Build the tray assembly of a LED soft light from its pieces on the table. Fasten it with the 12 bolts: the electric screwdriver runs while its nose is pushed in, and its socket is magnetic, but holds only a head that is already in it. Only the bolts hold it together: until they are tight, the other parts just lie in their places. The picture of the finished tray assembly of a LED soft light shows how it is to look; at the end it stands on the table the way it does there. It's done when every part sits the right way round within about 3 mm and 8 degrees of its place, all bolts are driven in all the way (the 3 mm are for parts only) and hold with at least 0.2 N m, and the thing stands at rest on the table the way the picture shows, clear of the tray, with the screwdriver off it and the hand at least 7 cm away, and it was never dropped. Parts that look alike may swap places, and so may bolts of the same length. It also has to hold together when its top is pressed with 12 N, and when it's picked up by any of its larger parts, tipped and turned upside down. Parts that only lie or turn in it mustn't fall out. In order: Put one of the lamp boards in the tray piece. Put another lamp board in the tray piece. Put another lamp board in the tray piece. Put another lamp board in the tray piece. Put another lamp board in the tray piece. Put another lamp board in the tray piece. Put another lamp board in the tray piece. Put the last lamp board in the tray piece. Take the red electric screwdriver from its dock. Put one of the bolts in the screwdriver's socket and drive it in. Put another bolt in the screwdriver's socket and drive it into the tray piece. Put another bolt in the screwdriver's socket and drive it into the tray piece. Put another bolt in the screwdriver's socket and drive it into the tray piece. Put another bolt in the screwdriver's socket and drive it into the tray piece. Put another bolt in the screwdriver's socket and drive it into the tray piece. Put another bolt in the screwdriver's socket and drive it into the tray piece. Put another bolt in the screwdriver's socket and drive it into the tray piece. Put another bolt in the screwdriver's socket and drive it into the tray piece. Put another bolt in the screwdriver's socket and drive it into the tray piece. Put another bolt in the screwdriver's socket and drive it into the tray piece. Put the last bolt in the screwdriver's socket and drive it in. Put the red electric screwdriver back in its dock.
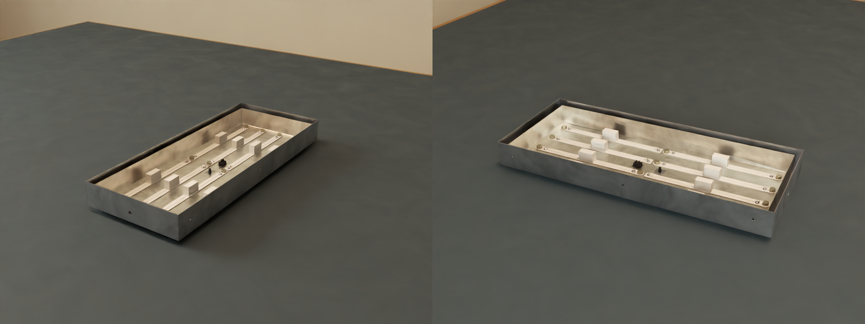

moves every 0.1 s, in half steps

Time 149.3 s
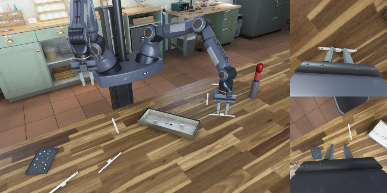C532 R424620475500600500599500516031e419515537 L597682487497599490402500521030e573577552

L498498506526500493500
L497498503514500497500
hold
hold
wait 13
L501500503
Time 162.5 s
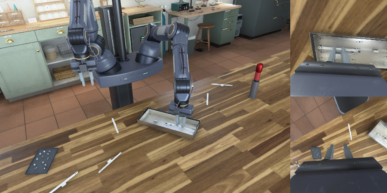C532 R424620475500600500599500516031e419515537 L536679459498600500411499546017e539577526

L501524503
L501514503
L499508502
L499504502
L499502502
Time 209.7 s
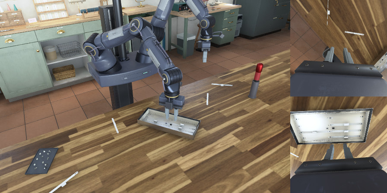C532 R521661456500600499592500460031e490567515 L587634560503600500488500401030e544520600

R403448515500484500500 L565562520500420494500
R400454518502484501500 L569560517500420496500
R401456520501484503500 L571560516500420496500
R401456520499484502500 L570558518502422494500
R396456516499484502500e449438514 L569558522502422494500
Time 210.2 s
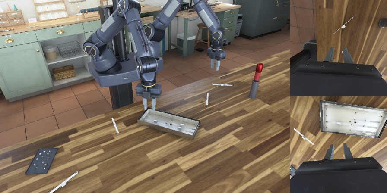C532 R495649460500600499597500474031e477544519 L606651564505600505558501419030e557531583

R397460519500484500500 L565556520502422494500
R400462522502484501500 L568558519502420494500
R403460521501484503500 L559554515502430496500
R403458521499484502500 L547554513502444496500
R405458522500484500500 L529552508502464496500
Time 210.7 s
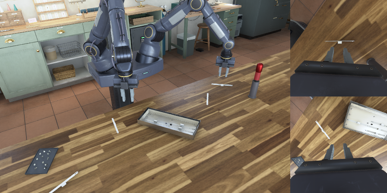C532 R472640465500600499599500488031e461529523 L621666568503599510594500465030e569547571

R400458522502484501500 L516554502501478498500
R397458521501484503500e431462522 L505546498
R394460522499484502500 L499538497
R398460521500484500500 L498522499
R404460519500484500500
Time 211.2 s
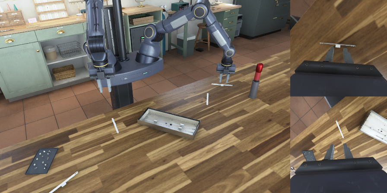C532 R442628472501600499600499505031e438518529 L623677568503599510597500475030e575557567

R408462519499484502500
R409462521501486503500e421484535
R429470516501488503500
R451478508499492502500
R475488503499496502500
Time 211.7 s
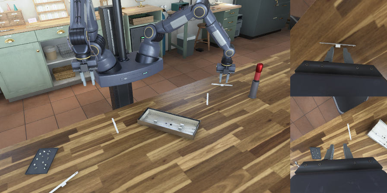C532 R425621475500600499599500515031e418514537 L623677568503599510597500475030e574557567

hold
hold
R498498499
hold
hold
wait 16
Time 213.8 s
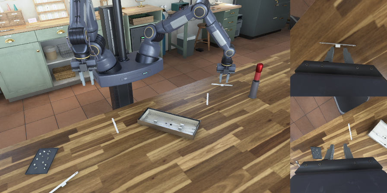C532 R424620475499600499599501516031e418514537 L623677568503599510597500474030e574557568

L497506501
L494520504
L496526505
L497524503
L497522501
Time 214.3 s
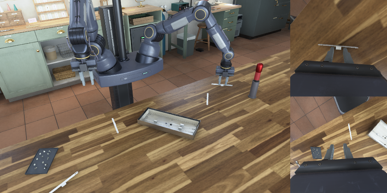C532 R424620475499600499599501516031e418514537 L623682569503599510597500474030e576560567

L498520499
L498514499
hold
hold
L499500502500500500496
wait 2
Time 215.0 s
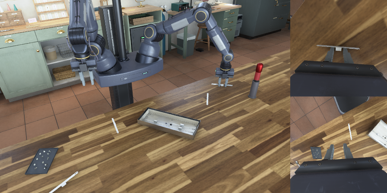C532 R424620475500600499599501516031e418514537 L623685569503599510597500474030e577563567

hold
L497500501500500500496
hold
L497500501500500500496
hold
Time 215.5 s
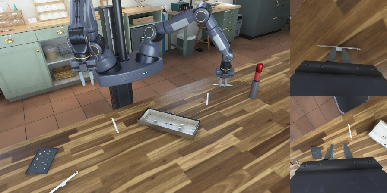C532 R424620475499600499599501516031e418514537 L623685569503599510597499474019e577563567

L497500501500500500496
hold
hold
hold
L497500501500500500496
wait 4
L497494501492500503500
L497486501481500505500
L498484504468500509500
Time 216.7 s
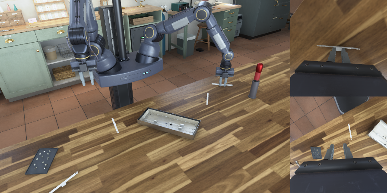C532 R424620475499600499599501516031e418514537 L623684568501600504597500474017e578561572

L497490503459500511500
L498494506454500513500
L500494504452500513500e529520624
L501492503452500513500
L500492504452498513500
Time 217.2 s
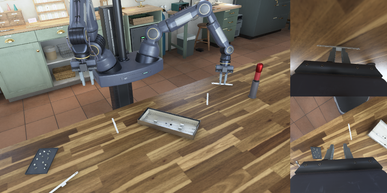C532 R424620475499600499599501516031e418514537 L623682569490593464597500474017e586564601

L500494504452498513500
L500494504452500513500
L500496504450500512500
L500498504452500511500
L500502506459500509500
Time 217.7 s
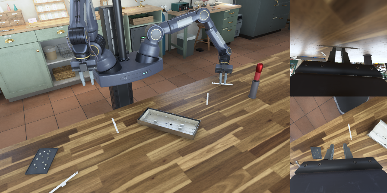C532 R424620475499600499599501516031e418514537 L623681571482567429597500475017e589580621

L498504504468500509515
L497504501481500505513
hold
hold
hold
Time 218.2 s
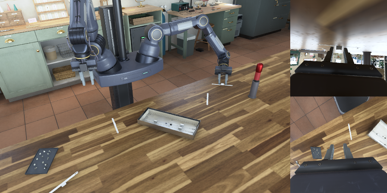C532 R424620475499600499599501516031e418514537 L624682571479555419597500475032e589589626

L498496499510500496500
L496492498525500493500
L496490498536500491500
L496494500546500488500
L497500501548500487500
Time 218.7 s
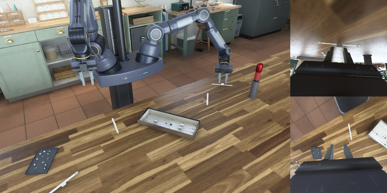C532 R424620475499600499599501516031e418514537 L623682571483574435597500475030e588575618

L497502503548500487500
L498504506548500487500
L500502506549500485500
L500502506549500485500
L498500506550500488500
